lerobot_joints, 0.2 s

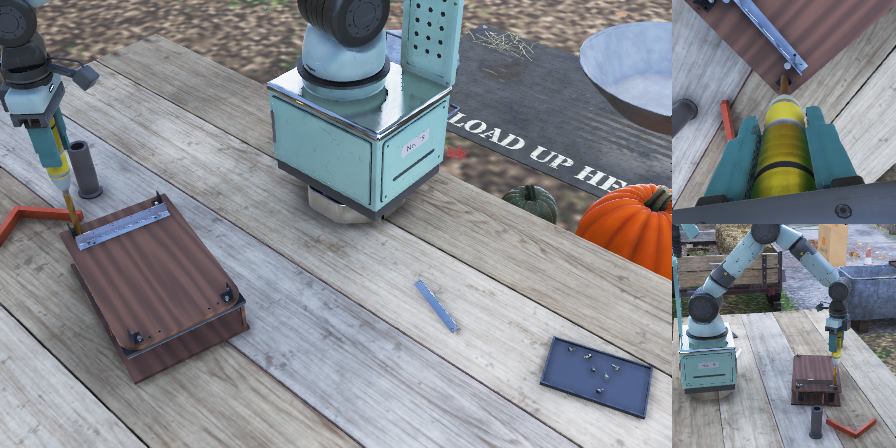R joints 14 34 -11 99 9 48 18, 462 -212 248, 0 1 -100, 73 68 1, 36. Camera 835 708 871, -56 -51 -66, -67 75 -1
{"j1.pos": 13.9, "j2.pos": 34.1, "j3.pos": -10.9, "j4.pos": 99.1, "j5.pos": 9.0, "j6.pos": 47.8, "j7.pos": 17.7, "grip.pos": 38}

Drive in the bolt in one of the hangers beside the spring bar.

{"j1.pos": 13.7, "j2.pos": 34.7, "j3.pos": -11.0, "j4.pos": 97.7, "j5.pos": 8.8, "j6.pos": 49.2, "j7.pos": 18.1, "grip.pos": 0}
